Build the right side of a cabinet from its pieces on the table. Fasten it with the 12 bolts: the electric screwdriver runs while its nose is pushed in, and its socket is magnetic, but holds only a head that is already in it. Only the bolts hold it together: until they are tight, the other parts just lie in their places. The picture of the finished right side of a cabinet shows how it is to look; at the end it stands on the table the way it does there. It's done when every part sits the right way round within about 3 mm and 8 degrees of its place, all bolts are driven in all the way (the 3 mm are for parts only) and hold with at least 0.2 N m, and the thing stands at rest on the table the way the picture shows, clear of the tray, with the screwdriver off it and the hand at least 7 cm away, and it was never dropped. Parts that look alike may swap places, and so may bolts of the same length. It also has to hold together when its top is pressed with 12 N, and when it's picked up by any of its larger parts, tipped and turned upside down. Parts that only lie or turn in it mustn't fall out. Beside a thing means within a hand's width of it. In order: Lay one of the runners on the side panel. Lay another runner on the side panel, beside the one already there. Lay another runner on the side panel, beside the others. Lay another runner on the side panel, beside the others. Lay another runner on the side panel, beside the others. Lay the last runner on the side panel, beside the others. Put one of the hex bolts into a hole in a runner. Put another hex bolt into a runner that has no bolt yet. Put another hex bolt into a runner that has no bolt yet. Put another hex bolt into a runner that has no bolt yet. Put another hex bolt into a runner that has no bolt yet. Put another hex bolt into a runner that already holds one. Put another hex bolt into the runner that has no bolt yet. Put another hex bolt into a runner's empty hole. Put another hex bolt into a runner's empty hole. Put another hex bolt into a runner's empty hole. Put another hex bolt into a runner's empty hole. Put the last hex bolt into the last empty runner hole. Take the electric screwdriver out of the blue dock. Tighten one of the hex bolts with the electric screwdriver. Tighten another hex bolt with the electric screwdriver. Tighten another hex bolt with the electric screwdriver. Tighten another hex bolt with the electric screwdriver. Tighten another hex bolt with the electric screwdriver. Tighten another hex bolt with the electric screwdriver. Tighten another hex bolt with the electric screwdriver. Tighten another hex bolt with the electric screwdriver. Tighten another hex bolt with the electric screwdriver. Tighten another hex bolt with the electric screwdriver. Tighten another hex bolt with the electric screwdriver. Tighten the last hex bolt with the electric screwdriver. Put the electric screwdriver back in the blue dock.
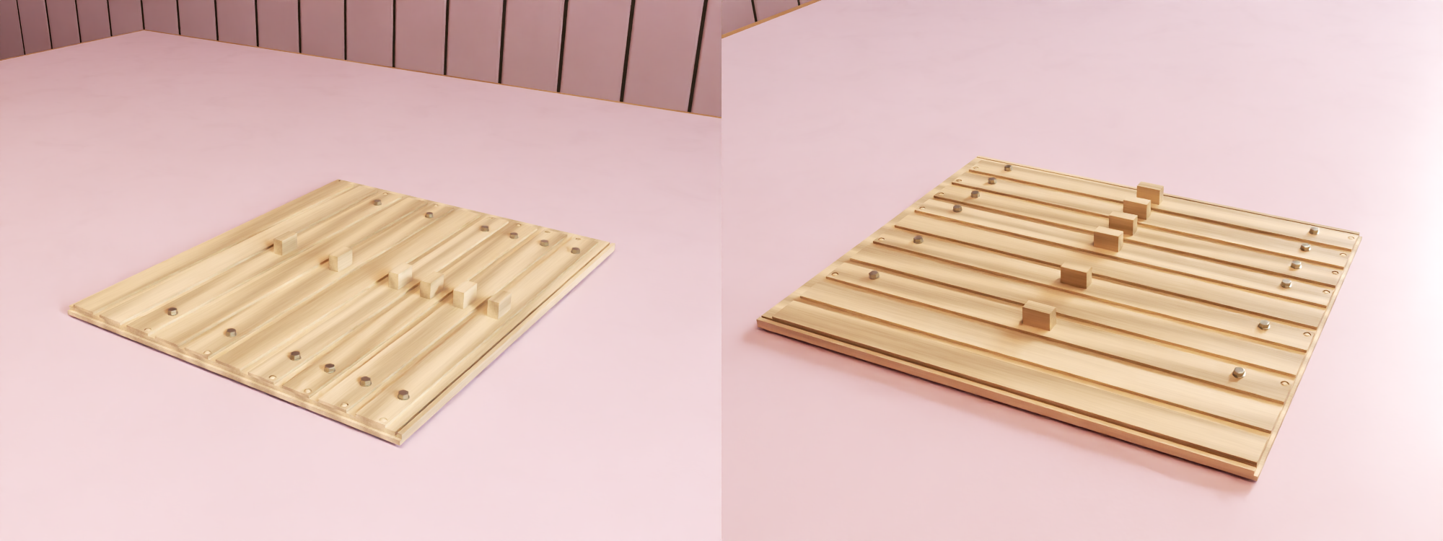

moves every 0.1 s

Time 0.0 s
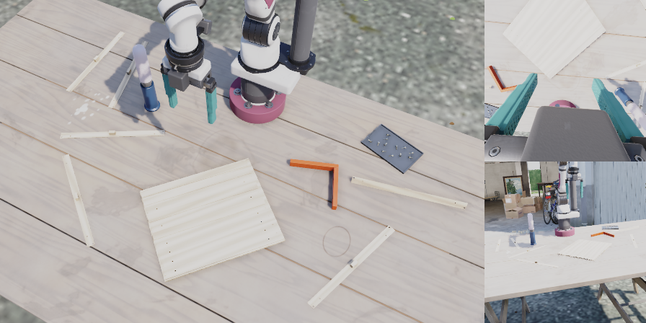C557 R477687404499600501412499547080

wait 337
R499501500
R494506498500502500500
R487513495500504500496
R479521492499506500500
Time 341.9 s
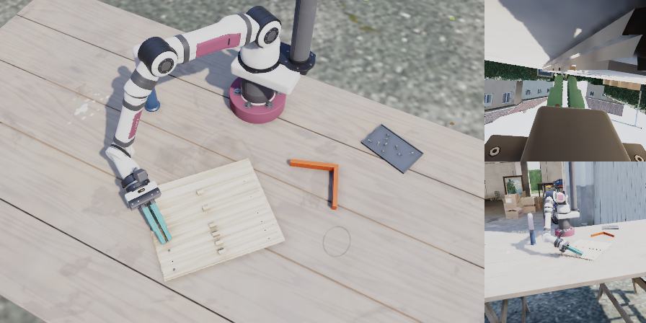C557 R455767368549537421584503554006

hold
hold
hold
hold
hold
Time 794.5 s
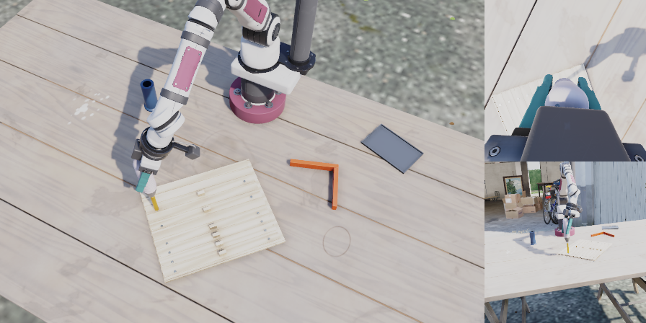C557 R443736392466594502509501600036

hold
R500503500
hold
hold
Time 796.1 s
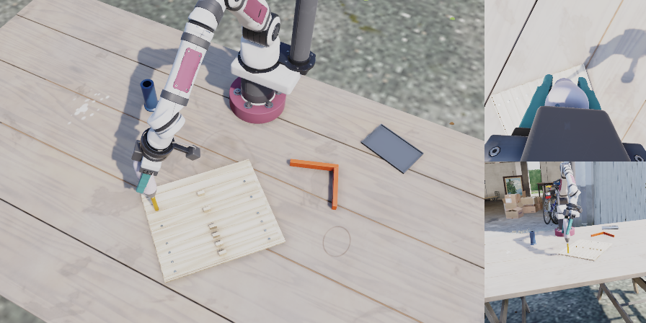C557 R443736392466594503509500600036

hold
hold
hold
hold
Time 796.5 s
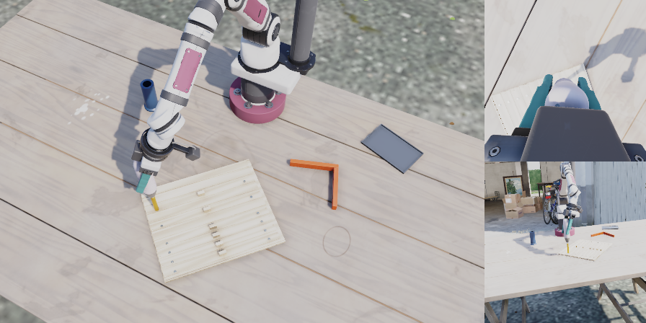C557 R443736392466594503509500600036

hold
hold
hold
hold
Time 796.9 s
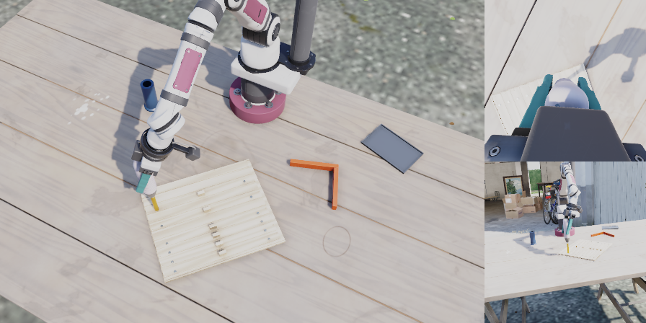C557 R443736392466594503509500600036

hold
hold
hold
hold
hold
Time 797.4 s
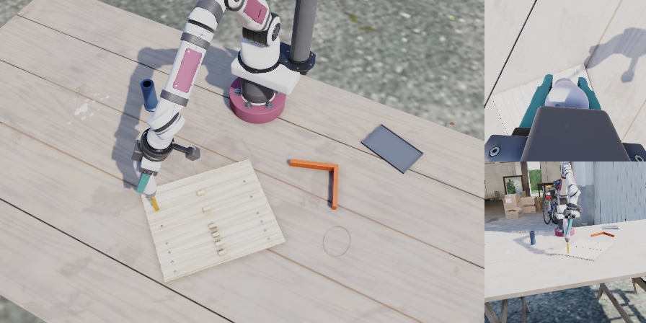C557 R443736392466594503509500600036

hold
hold
hold
hold
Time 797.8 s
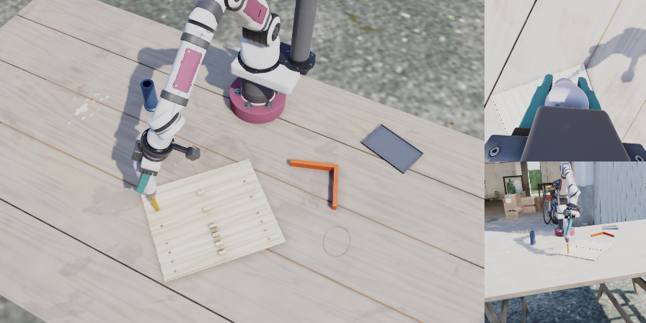C557 R443736392466594503509500600036

hold
hold
hold
hold
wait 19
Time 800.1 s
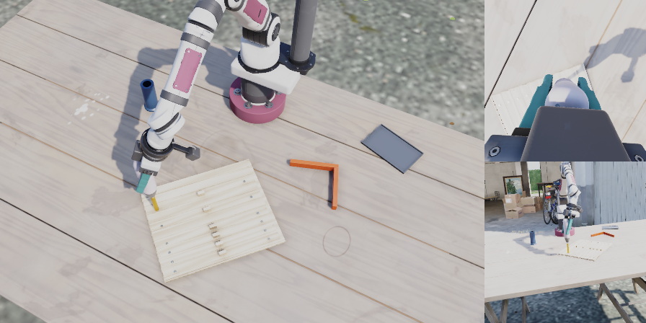C557 R443736392466594503509500600036

R502503501500500501500
R506499500500500504500
R510497500501500507500
R512498499501500508500
